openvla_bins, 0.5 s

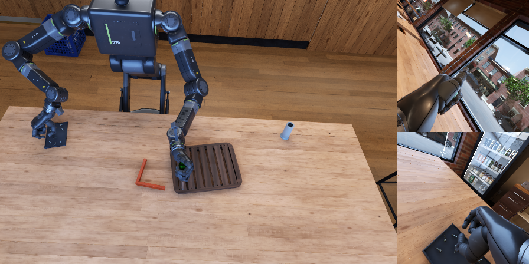R -718 25 1297, -3 77 63, -83 33 -44, 4, tips 18 33 106, 18 61 108, 6 43 74, -10 40 66, -22 39 59. L -89 169 998, -45 65 -62, -89 -30 34, 0, tips 66 -94 79, 22 -40 75, 5 -37 73, -11 -31 68, -28 -41 74. Base. Camera 1881, 6 -61 -79

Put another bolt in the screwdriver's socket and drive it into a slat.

128 128 128 128 128 128 11 128 128 128 128 128 128 128 128 128 128 128 128 128 128 128 128 128 128 128 128 128 0 128 128 128 128 128 128 128 128 128 128 128 128 128 128 128 128 128 128
